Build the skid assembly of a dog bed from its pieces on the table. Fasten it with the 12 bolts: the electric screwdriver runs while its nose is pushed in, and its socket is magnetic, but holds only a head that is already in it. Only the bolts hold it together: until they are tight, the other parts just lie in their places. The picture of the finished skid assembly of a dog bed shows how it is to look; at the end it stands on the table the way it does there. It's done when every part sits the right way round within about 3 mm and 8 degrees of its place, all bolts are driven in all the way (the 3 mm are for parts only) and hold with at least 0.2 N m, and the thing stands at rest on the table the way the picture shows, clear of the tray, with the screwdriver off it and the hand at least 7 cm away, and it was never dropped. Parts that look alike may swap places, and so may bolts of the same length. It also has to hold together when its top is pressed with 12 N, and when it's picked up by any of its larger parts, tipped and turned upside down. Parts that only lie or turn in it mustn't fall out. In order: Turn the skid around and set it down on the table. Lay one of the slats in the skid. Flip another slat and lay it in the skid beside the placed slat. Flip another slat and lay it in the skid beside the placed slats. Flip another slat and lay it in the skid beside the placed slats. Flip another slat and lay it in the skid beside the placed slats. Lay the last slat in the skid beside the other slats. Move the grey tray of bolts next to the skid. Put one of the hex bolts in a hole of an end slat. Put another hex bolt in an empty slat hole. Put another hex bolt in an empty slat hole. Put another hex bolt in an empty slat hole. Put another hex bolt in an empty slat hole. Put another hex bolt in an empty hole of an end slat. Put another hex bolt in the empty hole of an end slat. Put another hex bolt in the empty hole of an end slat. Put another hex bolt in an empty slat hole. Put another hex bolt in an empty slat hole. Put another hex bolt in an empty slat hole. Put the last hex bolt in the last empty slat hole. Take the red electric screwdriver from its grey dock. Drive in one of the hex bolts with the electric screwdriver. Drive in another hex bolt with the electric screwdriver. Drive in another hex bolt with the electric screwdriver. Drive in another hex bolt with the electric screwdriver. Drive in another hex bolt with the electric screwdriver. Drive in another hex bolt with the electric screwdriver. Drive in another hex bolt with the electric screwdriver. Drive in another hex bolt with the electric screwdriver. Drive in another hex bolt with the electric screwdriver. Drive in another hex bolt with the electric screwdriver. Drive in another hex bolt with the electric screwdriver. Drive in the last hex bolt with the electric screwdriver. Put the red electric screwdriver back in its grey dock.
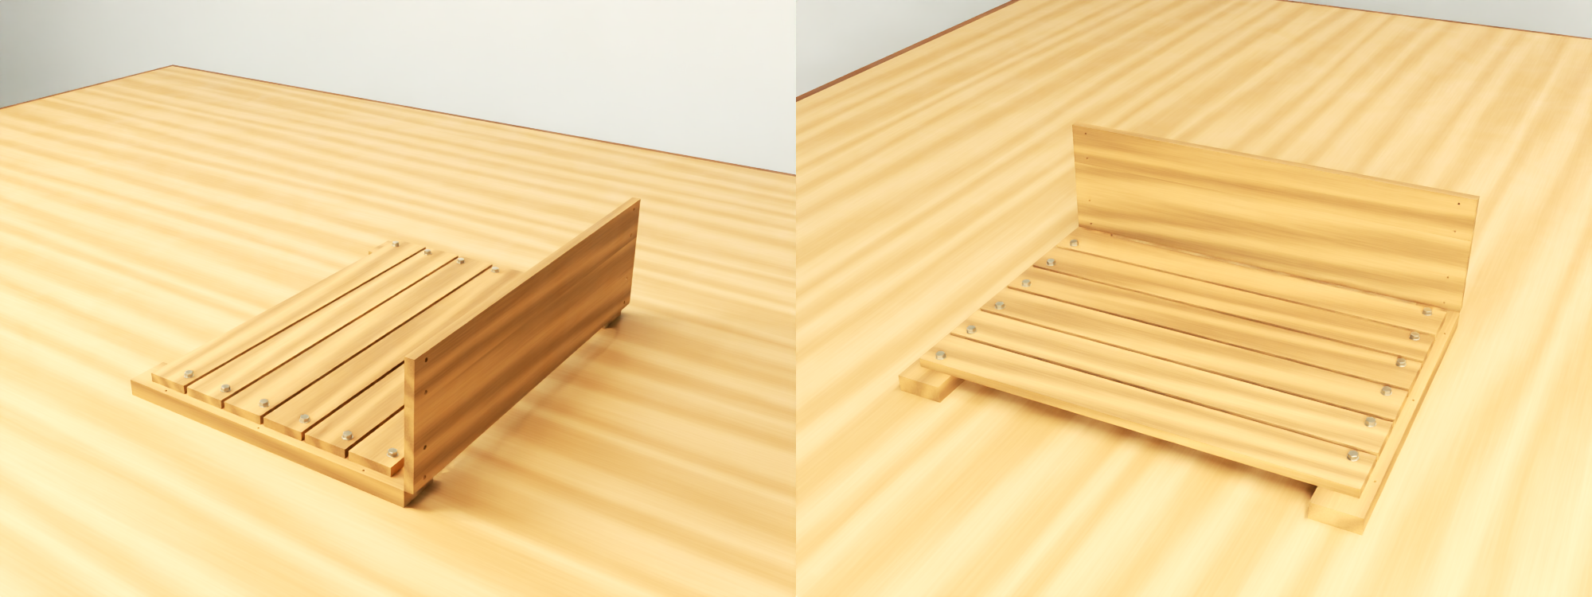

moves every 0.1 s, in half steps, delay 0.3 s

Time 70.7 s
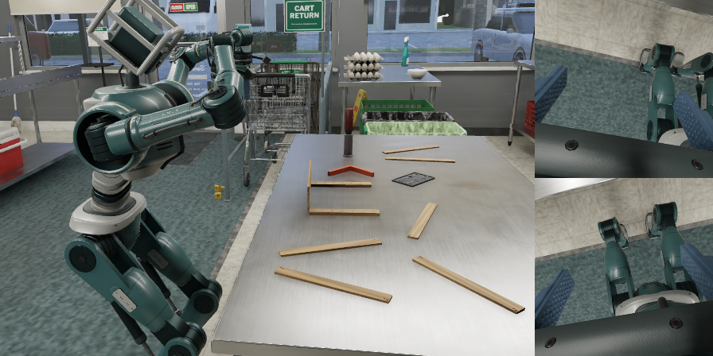C518 R465574607499600499486499401110e471550539 L473572691500600500486500401110e414538733

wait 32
R496502502502502504500
R489506504503504508500e499500492
R485508505506504511500e496496486
R481510507508506515500e497496482
R475510510511508520500e497498479
R471510512513512525500e495498475
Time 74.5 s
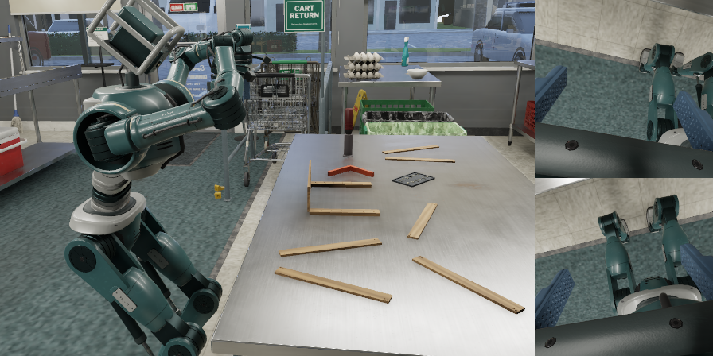C518 R463575608494600501484500401110e471550538 L473572691500600500486500401110e414538733

R467508514515516529500e494500474
R464502517517520533500e492498469
R463498518517524538500e490498465
R463492521519528543500e490498462
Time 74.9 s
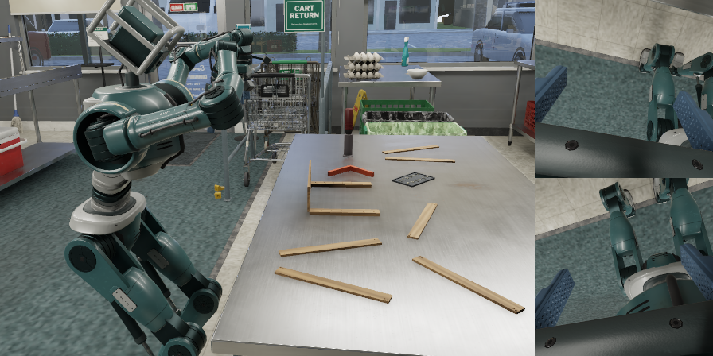C518 R456577611477597512474506404110e470549533 L473572691500600500486500401110e414538733

R467484527521534547500e487500460
R474474530521540552500e484500457
R487466531520546557500e482500453
R503458534520554559500e481500452
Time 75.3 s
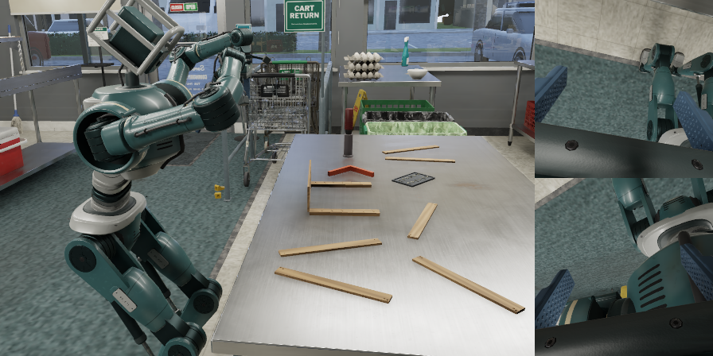C518 R448576616453582533451507413110e467548525 L473572691500600500486500401110e414538733

R522452532520560562500e478502449
R546450529519564567500e475504449
R573450523517570570500e472504450
R597458510515576571500e468506449
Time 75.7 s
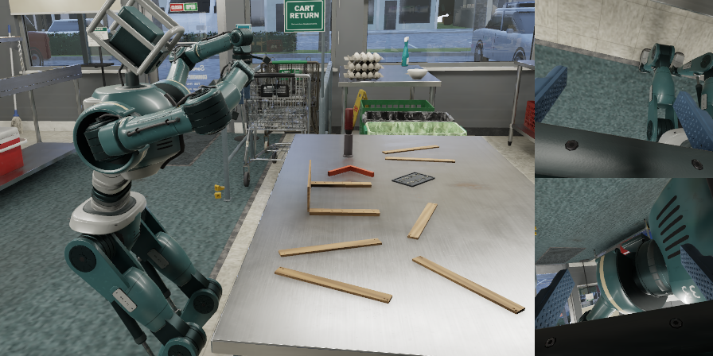C518 R448567623443550565421489440110e463548514 L473572691500600500486500401110e414538733

R623472492515580574500e463506447
R641490471514584576500e462506449
R653512447512586579500e461508450
R656538420510588580500
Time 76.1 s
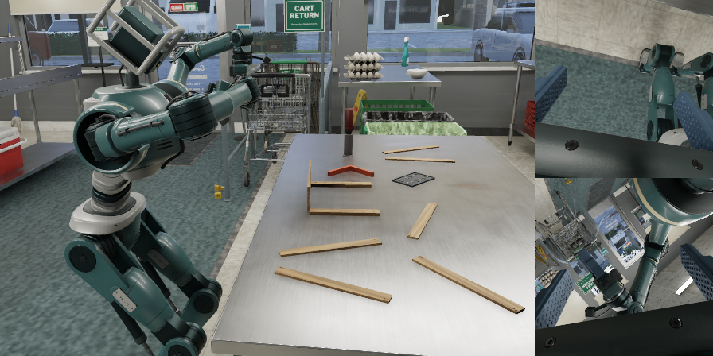C518 R469558625473515595417446485110e456549503 L473572691500600500486500401110e414538733

R651562395509590582500
R635578371509590582500
R614586353510590580500e453504460
R589590339513588577500
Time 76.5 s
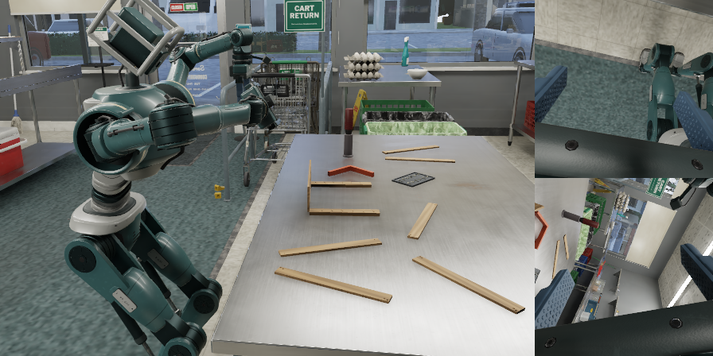C518 R503565608534509594468408521110e447552493 L473572691500600500486500401110e414538733

R558596331513586574500
R530592333514584570500
R501590340516582567500
R473588350516578564500
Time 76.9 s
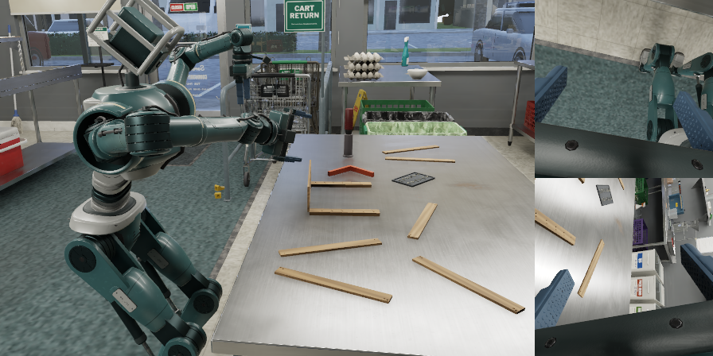C518 R523585573574536557538408509110e436553484 L473572691500600500486500401110e414538733

R449584366515572563500
R432576383513568559500e462504483
R420570400511564557500
R413560417510558553500
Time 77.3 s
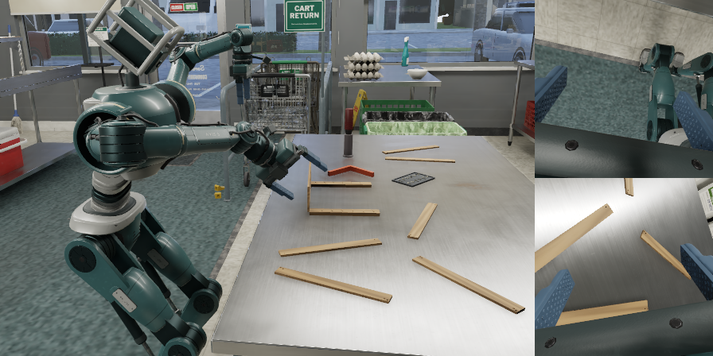C518 R518605540569569520571439464110e426556478 L473572691500600500486500401110e414538733

R411548434508552549500
R414536447508546543500
R419526459506540539500
R427518469506534536500
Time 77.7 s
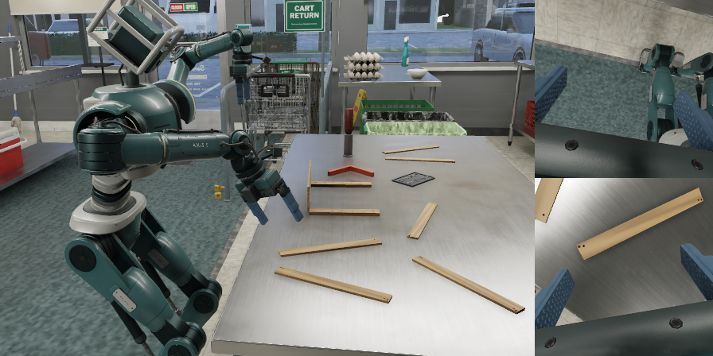C518 R498619521540592501565473429110e418558475 L473572691500600500486500401110e414538733

R437512475505528531500
R448506481503524524500
R456504486501518520500
R468502491500514516500
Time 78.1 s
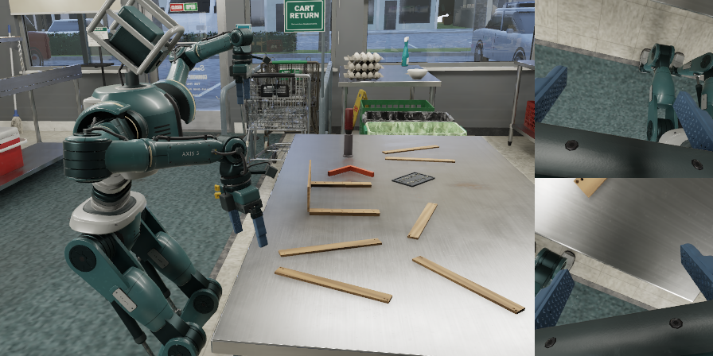C518 R482624514513599499548493412110e412561473 L473572691500600500486500401110e414538733

R478500495501510511500
R490500497
hold
R500500500
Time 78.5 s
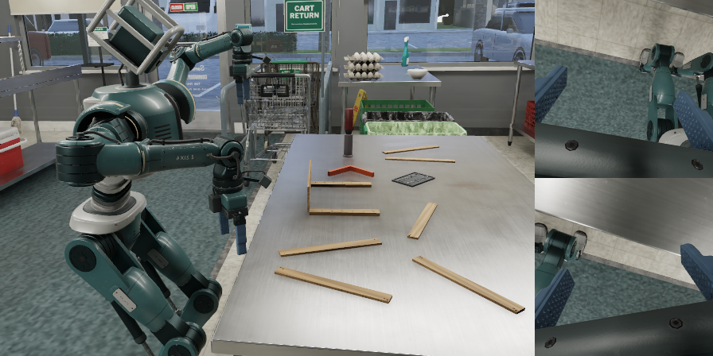C518 R474624511501600499538499407110e409562473 L473572691500600500486500401110e414538733

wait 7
L502502501
L505510507497500500500
L510522513
L513534519496502499500
L517548520493506499500
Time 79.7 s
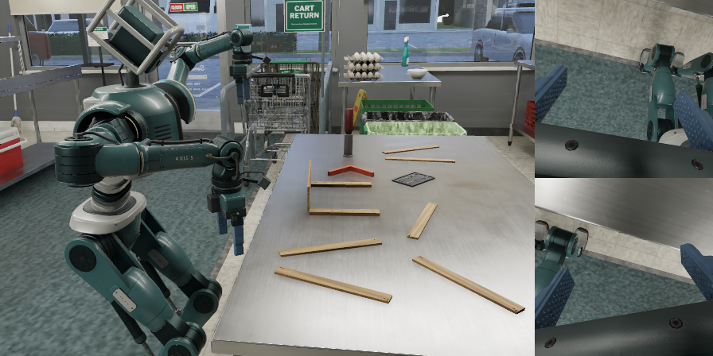C518 R473624511501600499537499407110e409562472 L473573691500600500486500401110e414539733

L523560517492508501500e520568520
L529570509493512502500e531576516
Re502494501 L534578500496516502500e541578511
R500500500 L536580486497520500500e549578505
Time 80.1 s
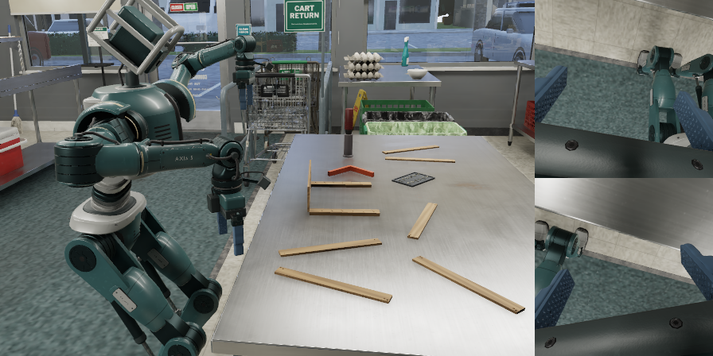C518 R473624511501600499537499407110e409562472 L477582695500600495483495402110e417551737

L540578471498524499500
L540574460501528498500e564568490
L540564453504530498500e565556482
Re502498501 L536554449507528498500e564542478
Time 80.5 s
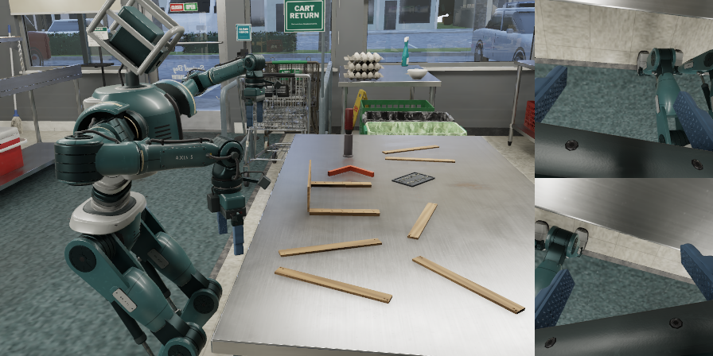C518 R473624511500600499537499407110e409562473 L484599694498600492470491405110e428568738

L532544451508526497500
L527532457507524495500e550526479
L520524464505520497500
L512514476505514497500e525506487
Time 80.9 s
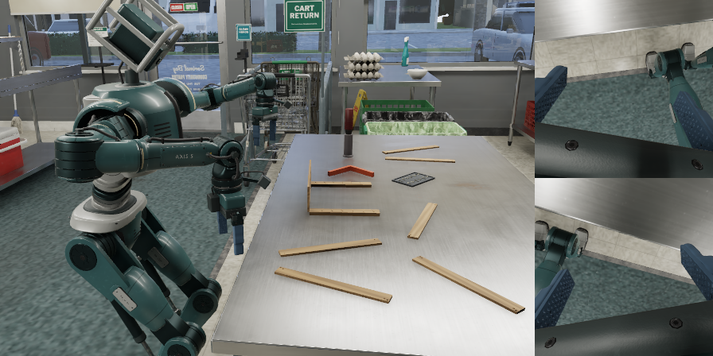C518 R473625511500600499537499407110e409561473 L492612683498600496450495414110e442580733

L506508487
hold
hold
hold
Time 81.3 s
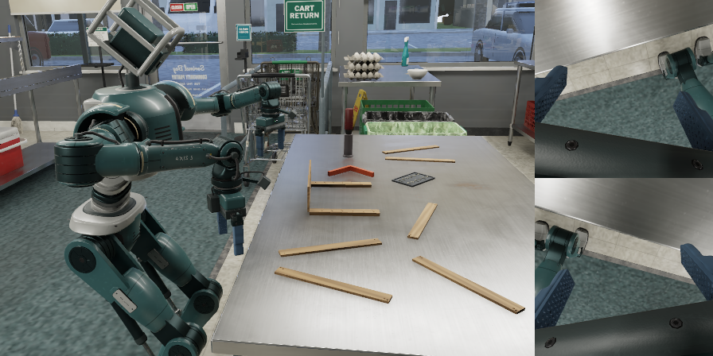C518 R474624511501600499537499407110e409561473 L496617676500600500439500421110e448581730

hold
L500498500500502500500
hold
L500500500
hold
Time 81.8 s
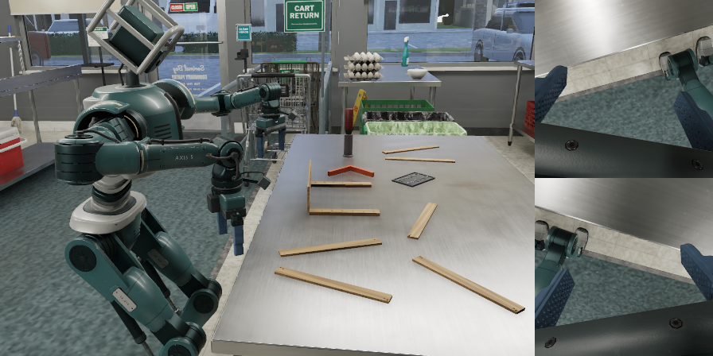C518 R473624511500600499537499407110e409561473 L496617676500600500439500421110e448581730

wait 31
L501500498500500500494
L515502497500512500500
L531504495500526500490
L539506491500532500500
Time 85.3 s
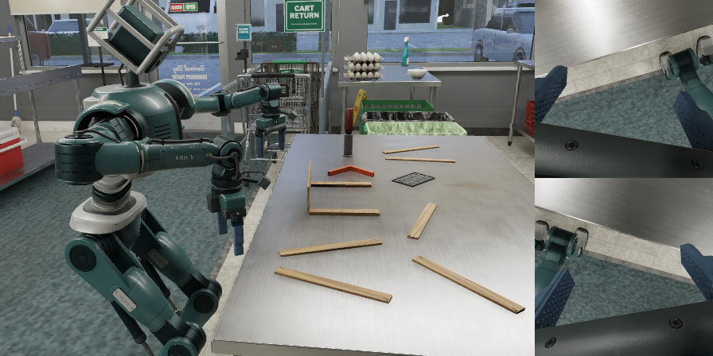C518 R473624511501600499537499407110e409561473 L496617676500600500438500421106e448581730

L540506490500534500493
L540504490498534499500
L539502489500534497494
L539504489501534498500
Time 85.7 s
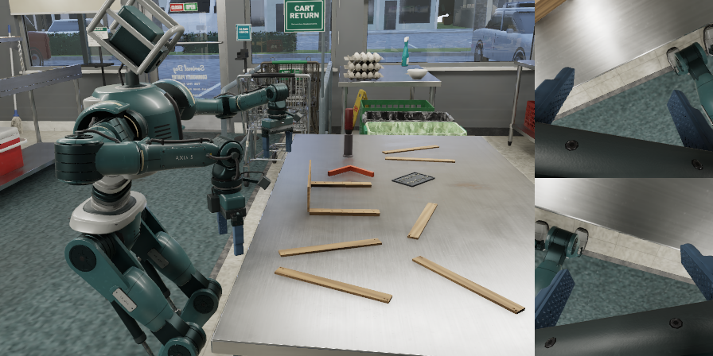C518 R473624511501600499537499407110e409561473 L504618675500600500422500437089e454584726

L540506490500534500493e528498479
L540506490500534500500
L540506490500534500493
L539506489500534500500
